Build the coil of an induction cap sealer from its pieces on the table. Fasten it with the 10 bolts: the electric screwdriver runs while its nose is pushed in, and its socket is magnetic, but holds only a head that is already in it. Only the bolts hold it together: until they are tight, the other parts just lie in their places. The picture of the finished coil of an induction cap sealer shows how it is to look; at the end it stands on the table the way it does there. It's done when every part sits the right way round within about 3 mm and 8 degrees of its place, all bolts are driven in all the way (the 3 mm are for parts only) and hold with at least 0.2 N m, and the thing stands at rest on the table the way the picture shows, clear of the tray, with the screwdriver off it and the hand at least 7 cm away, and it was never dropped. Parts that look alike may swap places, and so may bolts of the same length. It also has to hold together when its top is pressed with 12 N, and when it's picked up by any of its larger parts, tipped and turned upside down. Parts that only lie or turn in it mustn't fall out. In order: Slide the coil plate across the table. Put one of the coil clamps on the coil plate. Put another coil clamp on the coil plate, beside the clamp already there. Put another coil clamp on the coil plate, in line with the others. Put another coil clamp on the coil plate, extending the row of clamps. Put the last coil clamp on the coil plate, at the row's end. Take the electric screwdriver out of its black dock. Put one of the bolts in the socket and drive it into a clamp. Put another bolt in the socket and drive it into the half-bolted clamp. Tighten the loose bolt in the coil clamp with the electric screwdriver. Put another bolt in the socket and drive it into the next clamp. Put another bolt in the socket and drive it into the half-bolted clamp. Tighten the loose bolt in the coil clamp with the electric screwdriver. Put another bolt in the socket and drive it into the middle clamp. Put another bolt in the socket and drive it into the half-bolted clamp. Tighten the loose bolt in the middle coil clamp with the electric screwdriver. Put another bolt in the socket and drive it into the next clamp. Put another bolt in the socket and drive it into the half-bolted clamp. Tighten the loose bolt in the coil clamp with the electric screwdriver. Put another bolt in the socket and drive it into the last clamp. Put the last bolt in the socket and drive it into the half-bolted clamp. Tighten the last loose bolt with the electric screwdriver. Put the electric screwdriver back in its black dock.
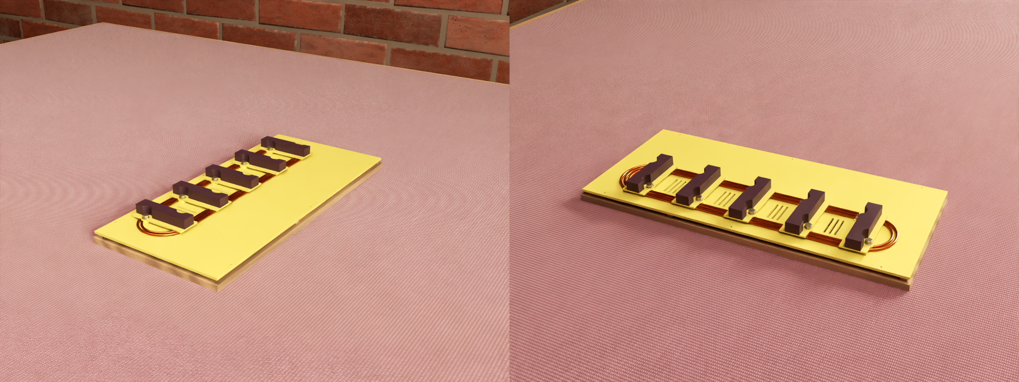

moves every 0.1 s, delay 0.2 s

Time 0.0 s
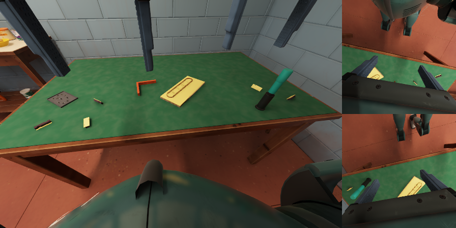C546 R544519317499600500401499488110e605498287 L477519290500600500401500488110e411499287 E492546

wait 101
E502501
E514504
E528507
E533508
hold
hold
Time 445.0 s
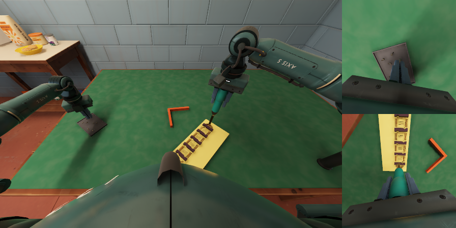C548 R544579333500600500413500549035e607540294 L386622351503600500591497542002e381559276 E500548

R459489486 L549496484506526481500
R459490486 L549497484507527480500
R458486487 L549493485509526480500
R459488486e467487514 L549494483511525480500
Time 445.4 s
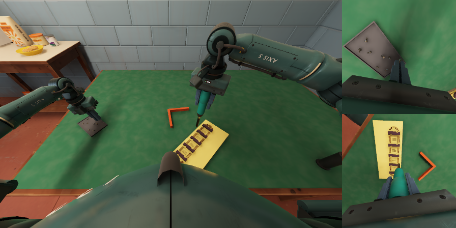C548 R532574327500600500413500550035e601534301 L409618347526597500596474508002e383560273 E500548

R460488487e469478510 L549494483514525480500
R464489488 L548494483515524480500
R469491490 L548494483517522480500
R475493492 L547493483518521480500
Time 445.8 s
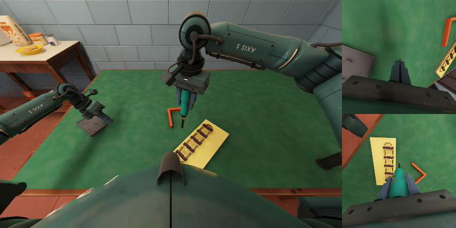C548 R514569322500600500413500550035e587527307 L430615340552585500580451467002e381562267 E500548

R483495494 L547493483519519480500
R490496496 L548493482521518480500
R496498498 L547493482522516481500e504517492
Re500496499 L547493483524515481500
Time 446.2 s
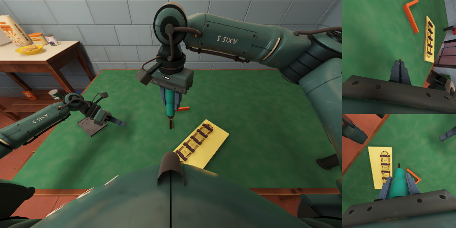C548 R498568318500600500413500549035e572526310 L445614331575566501549445432002e377570261 E500548

L546493483525513481500
L547492483525511481500
L547493484524509482500
L544495487522507484500
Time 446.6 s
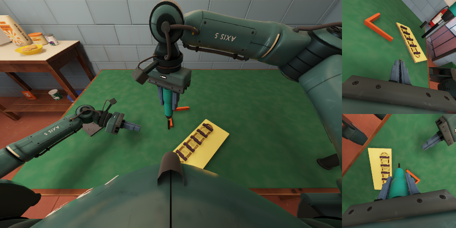C548 R497567317500600500413500549035e571524310 L465610324591542501518465408002e380578257 E500548

L540498490517505488500
L536500494511502492500
L532502496506501496500
L527503498
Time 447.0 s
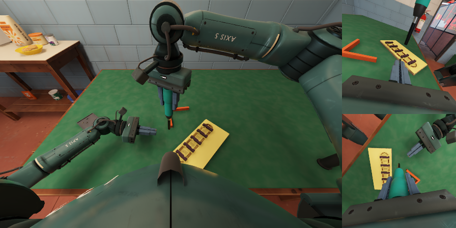C548 R497567317500600500413500549035e571524310 L485608318598520501502494400002e389591255 E500548

L519503500
L511502500500500500500
L505501500
hold
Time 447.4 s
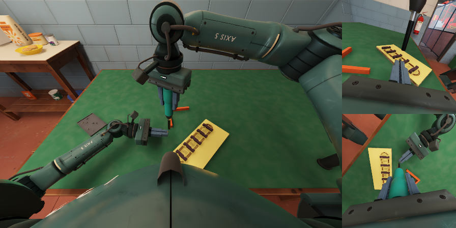C548 R497567317500600500413500549035e571524310 L496609317599516501501499400002e396596258 E500548

L500500500
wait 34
R500501500
R500504501
R500507501
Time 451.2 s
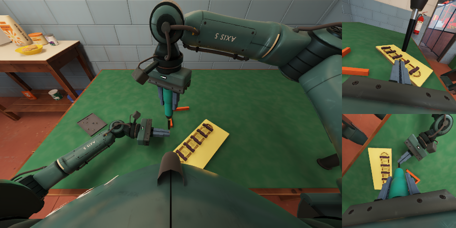C548 R497567317500600500413500549035e571524310 L497610317599516501501499400002e397596258 E500548

R500508501
R501509500
R501508500
R500506500
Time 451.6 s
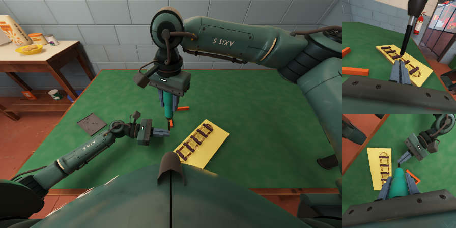C548 R497570318500600500413500549035e571526310 L497610317599516501501499400002e397596258 E500548

R500504500
R500503500
R500503500 L500499500
R500504500
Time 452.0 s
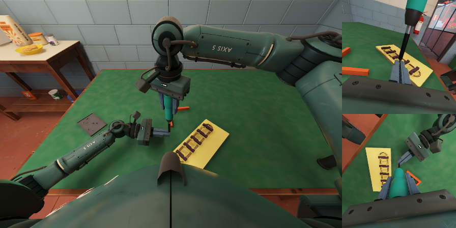C548 R497573318500600500413500549035e572527310 L497610317599516501501499400002e397596258 E500548

R500504500 L500498500500500499509
R500504500
R500504500
R500504500
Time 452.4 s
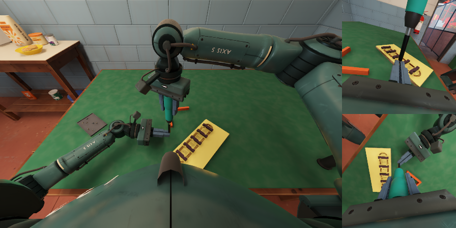C548 R497574318500600500413500549035e572528310 L497610317599517501501499400003e397596258 E500548

hold
L501498500500500498500
L501498500500500496500
L501498499500500494500
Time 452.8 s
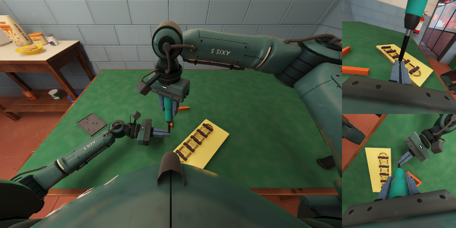C548 R497575318500600500413500549035e571528310 L497610317599517501501499400003e397596258 E500548

L501498499501500492500
L501498500501500492500
R500502500 L501498500500500494500
L501498500500500496500
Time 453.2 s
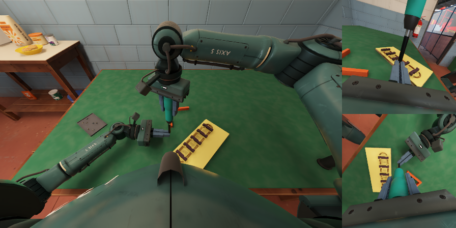C548 R497575318500600500413500549035e572528310 L498610317600509501501500400003e399599256 E500548

hold
hold
L500499500500500499500
hold
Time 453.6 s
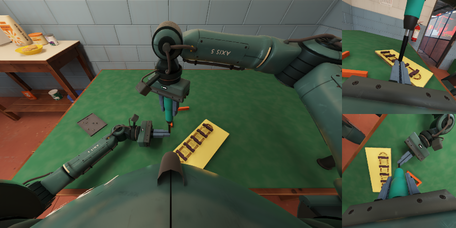C548 R497575318500600500413500549035e572528310 L498610317600503501501500400002e401601255 E500548

hold
Re499516502 Le504505497
hold
hold
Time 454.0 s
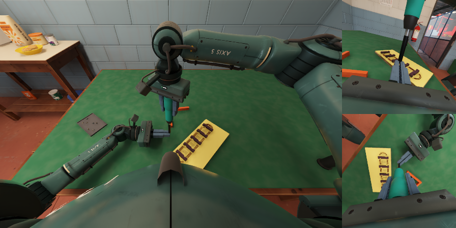C548 R497575318500600500413500549035e572528310 L498610317600503501501500400002e401601255 E500548

hold
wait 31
L500499500500500499515
L500499500500500499507
hold
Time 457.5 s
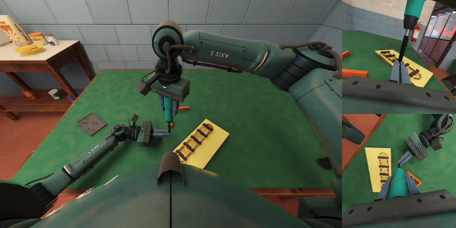C548 R497574318500600500413500549035e571532311 L498610317600503501501500400002e402601254 E500548

L501498500
hold
R500496499
R500488500500501500500
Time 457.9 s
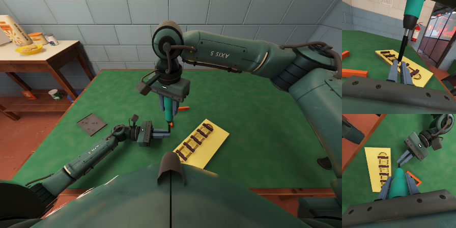C548 R497574318500600500413500549035e571532311 L498610317600503501501500400009e402602254 E500548

R508487501
R519491503
R531500505500500501500 L497504498500500501500
R540507507 L493507497500501502500
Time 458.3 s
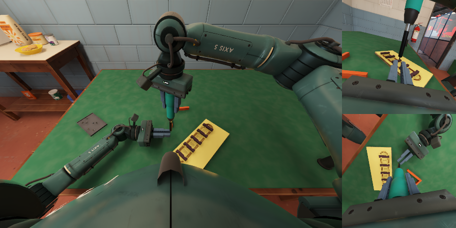C548 R500571318500600500413500550035e572530310 L498609317600502501501500400009e403602254 E500548

R545510508 L503508489502503508500
R545510507 L520508479503505516500
R544509507 L531506471504507520500
R544509508 L534505468504509522500
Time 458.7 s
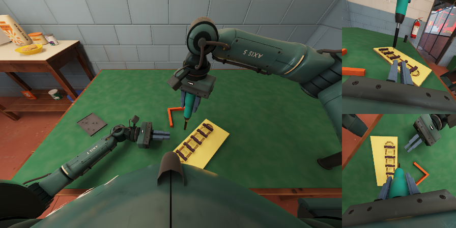C548 R517574322499600501413499550035e588533306 L499612314599511498498501400009e401600254 E500548

R542510508 L535505467504511522500
R538510507 L535505468503512522500
R527511505 L532504470502511520500
R516515503 L529504473502511518500
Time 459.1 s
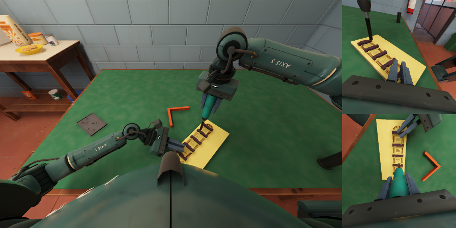C548 R535579325499600500413499550035e603537297 L514614300590542486483504402009e400595266 E500548

R508515501 L522509479501509514500
R503512500 L514514487501505508500
R500506500 L506514494500502504500
R499502500 L501513497
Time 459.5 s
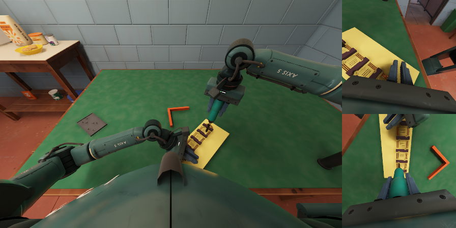C548 R542585326499600500413499550035e609540292 L525617290574562475468500405009e413593280 E500548

L500508500
L500503500
hold
hold
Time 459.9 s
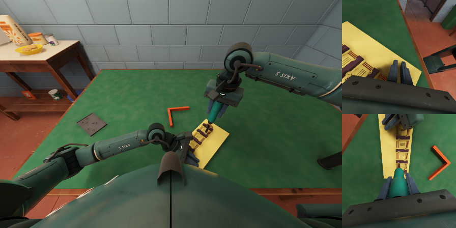C548 R542586326499600501413499550035e609541292 L526622289573564474467499406009e415594280 E500548

hold
hold
hold
hold
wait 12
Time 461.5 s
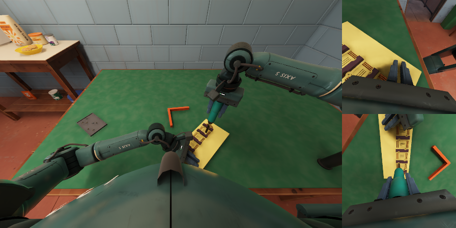C548 R542586326499600501413499550035e609541292 L526622289573564474467499405009e415594280 E500548

hold
hold
hold
hold
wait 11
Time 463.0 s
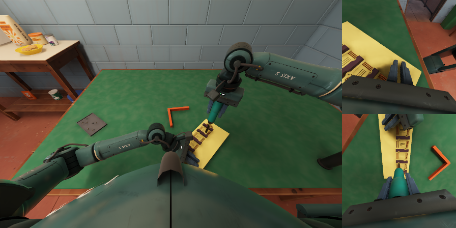C548 R542586326499600501413499550035e609541292 L526622289573564474467499405009e415594280 E500548

hold
hold
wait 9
R500500500 L500501500
R501502500 L500502500
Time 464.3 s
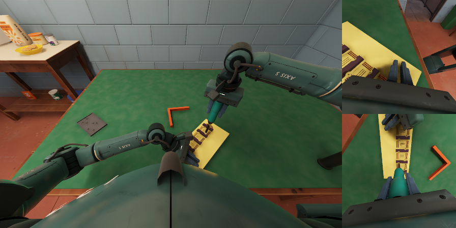C548 R542586326499600501413499550035e609541292 L526622289573564474467499405009e415594280 E500548

R501504499 L500503500
R501504499
R501504500 L500501499
R501504500 L500501499
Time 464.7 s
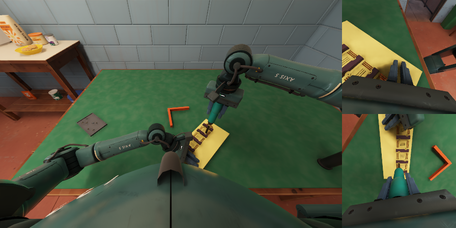C548 R542588326499600500413499550035e609541292 L526623289573564474467499405009e415594280 E500548

R500503500 L500502500
R500503500
R500503500
R500502500
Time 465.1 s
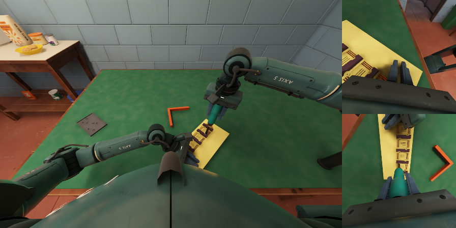C548 R542590326499600501413499550035e609542292 L526623289573564474467499405009e415595279 E500548

R500502499 L500501500
R500502499 L500502500
hold
R500502500
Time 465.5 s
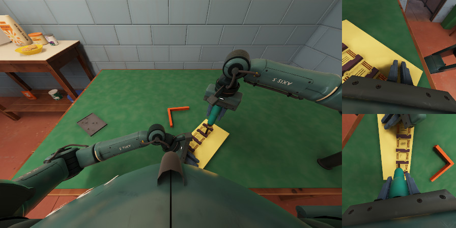C548 R542591326499600501413499550035e610543292 L526623289573564474467499405009e415595279 E500548

hold
L500502500
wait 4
Re498516500
hold
